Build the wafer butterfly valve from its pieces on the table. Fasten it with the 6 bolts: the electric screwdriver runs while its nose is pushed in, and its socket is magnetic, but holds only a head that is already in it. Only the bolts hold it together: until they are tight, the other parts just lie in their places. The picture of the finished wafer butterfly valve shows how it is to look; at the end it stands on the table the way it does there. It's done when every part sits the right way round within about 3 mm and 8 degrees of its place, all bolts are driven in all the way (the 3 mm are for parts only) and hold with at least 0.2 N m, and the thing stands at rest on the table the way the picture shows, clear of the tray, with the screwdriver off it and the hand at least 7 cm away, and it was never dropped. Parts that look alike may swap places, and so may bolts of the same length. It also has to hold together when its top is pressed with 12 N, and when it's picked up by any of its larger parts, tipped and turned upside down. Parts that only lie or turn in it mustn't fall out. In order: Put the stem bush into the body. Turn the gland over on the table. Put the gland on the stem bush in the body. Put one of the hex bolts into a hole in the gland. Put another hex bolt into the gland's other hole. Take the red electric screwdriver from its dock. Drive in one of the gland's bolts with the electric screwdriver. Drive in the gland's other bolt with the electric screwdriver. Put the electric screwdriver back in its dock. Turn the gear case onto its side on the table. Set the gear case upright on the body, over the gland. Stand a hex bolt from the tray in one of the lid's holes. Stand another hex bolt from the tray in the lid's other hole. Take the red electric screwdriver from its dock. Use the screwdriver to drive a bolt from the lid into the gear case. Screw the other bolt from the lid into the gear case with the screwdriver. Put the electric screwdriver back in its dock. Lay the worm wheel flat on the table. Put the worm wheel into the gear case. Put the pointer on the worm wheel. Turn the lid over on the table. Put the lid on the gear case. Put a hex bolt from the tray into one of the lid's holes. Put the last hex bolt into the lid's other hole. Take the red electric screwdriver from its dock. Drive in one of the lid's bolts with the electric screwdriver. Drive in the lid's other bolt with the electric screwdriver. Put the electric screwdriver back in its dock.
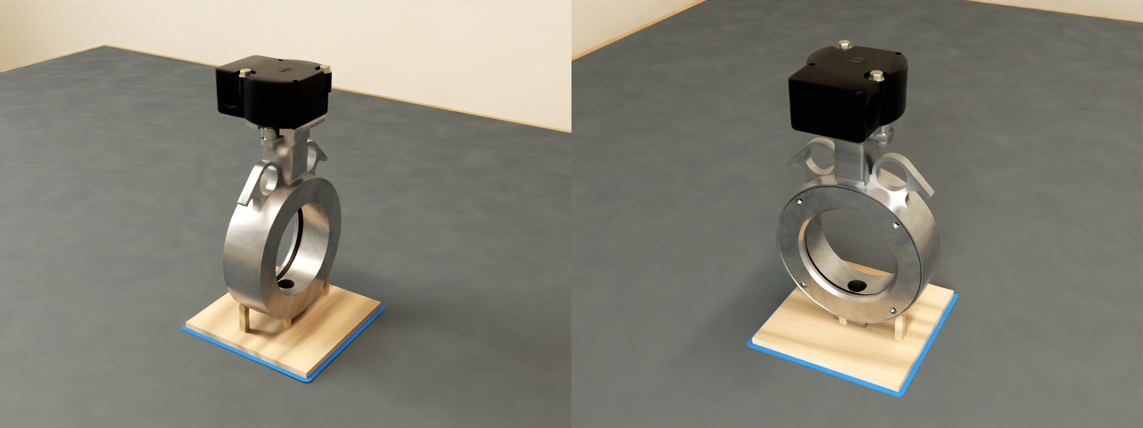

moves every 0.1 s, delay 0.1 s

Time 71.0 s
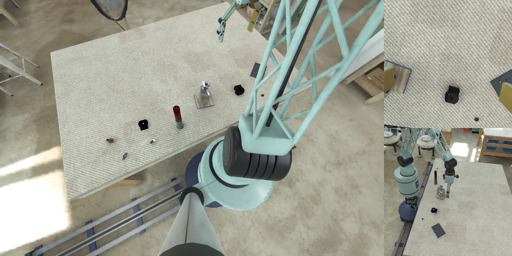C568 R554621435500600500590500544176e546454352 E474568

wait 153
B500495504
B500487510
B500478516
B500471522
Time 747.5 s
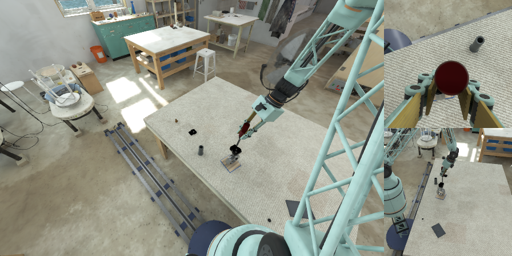C550 R575663377462592490475500597034e588479337 E512550

R456498513500496500500
R452499513500495500500
R451499514501495501500
R451499515501495502500
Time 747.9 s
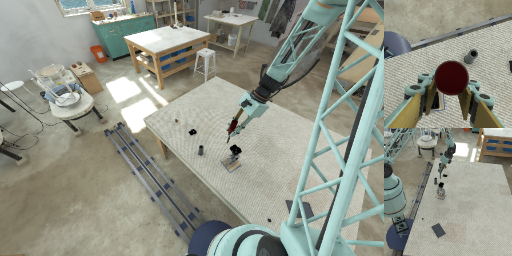C550 R559662381464592487470501595034e574479340 E512550

R451501514501495502500
R451504514501495502500
R454507513501495502500
R459511512501496502500
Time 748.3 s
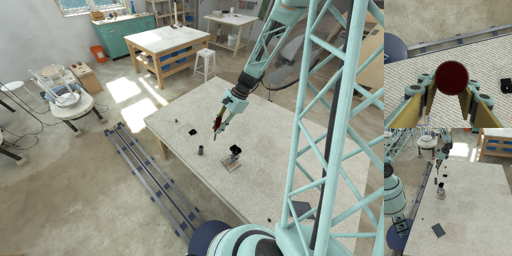C550 R534663388466592484460502592034e559482345 E512550

R467517509501496502500
R475524506501496502500
R482532505501497502500
R488539504501497501500
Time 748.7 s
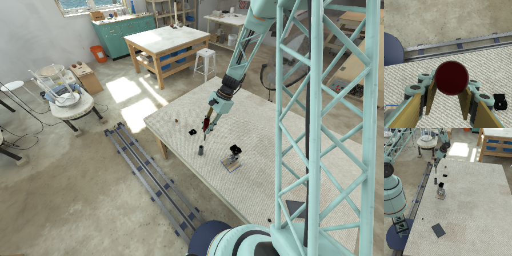C550 R519671392466592481454502589034e548489353 E512550

R494545502
R498548501
R502550500502500500500
R503550500
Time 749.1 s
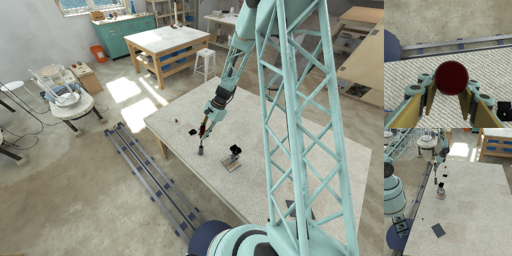C550 R515690393466592479451502587034e545504365 E512550

R502546500
R502540500
R501531500
R501522500
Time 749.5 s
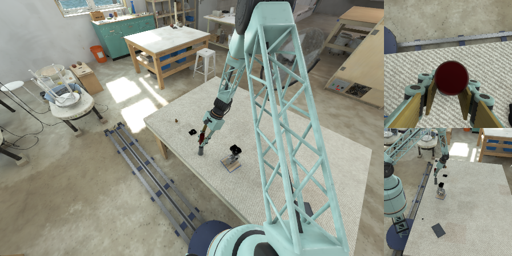C550 R516711393466592479450501587034e545520375 E512550

R501514500
R501509500
R500504500
hold
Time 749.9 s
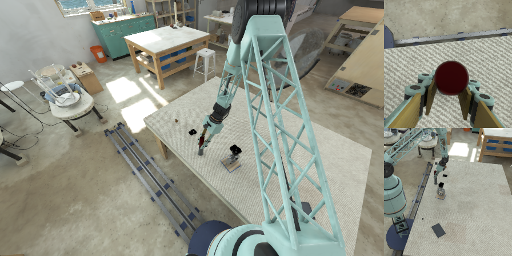C550 R516718393466592480451500587034e545527379 E512550

hold
hold
hold
hold
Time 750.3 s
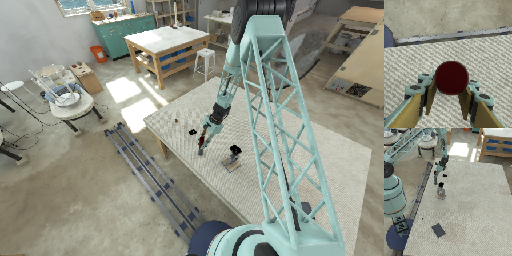C550 R516719393467592481451500587034e545527379 E512550

R499501499500500500522
hold
hold
hold
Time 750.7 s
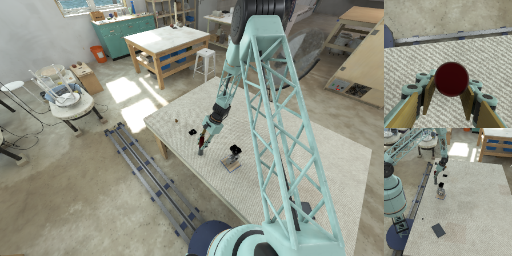C550 R516719393467593481451500587048e544527379 E512550

hold
hold
hold
R503496502
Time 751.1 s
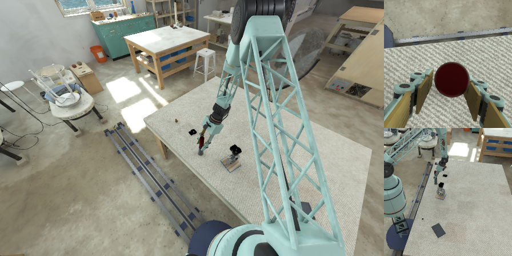C550 R516719393467592481451500587056e544527379 E512550

R507491505
R512485508
R515482509
R516483508
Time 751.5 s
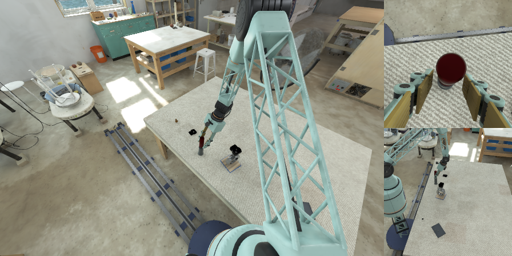C550 R519714396467592481451500587056e547524378 E512550

R514486507
R510489505
R506493503
R503497502
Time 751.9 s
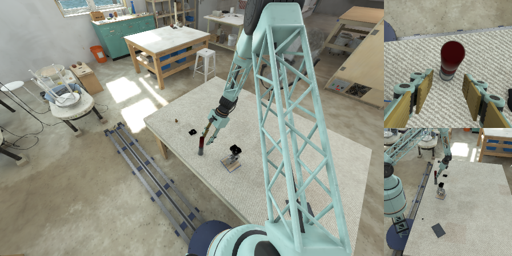C550 R525708399467592481451500587056e552519375 E512550

hold
R500500500
hold
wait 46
R500497502
